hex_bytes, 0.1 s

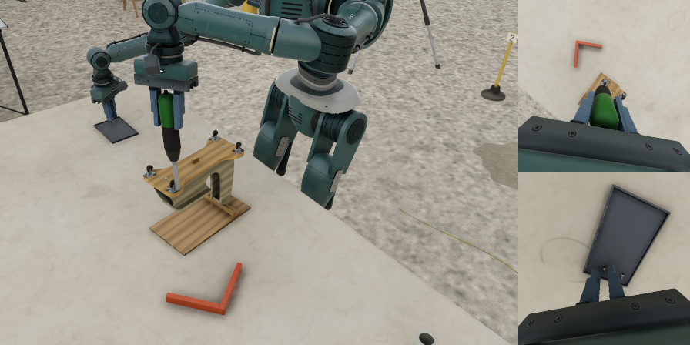R -513 769 1368, 1 100 -1, -27 0 -96, 15. L -179 444 770, -5 99 -14, -95 0 31, 34. Base. Camera 800, 0 60 80, 100 0 0

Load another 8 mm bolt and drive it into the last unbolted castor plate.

800800800800800800DD97D17C87F97B284C800FFF800800800
